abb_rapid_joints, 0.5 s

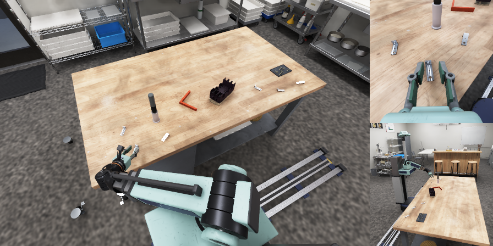R joints -46 61 30 45 -65 -76 -65, 523 201 49, 65 -60 -47, -67 -74 1, 34. Torso joints 680. Base. Camera 20 138 899, 52 -25 -82, -44 -90 0
MoveAbsJ [-46.3,61.4,29.6,44.8,-65.3,-76.0,-65.0], vmax, fine, tool0;
g_MoveTo 33.6;
Set_torso [680.0];
Set_base [0.0,0.0,0.0];

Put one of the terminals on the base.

MoveAbsJ [-46.8,60.9,30.8,45.9,-65.5,-75.5,-64.5], vmax, fine, tool0;
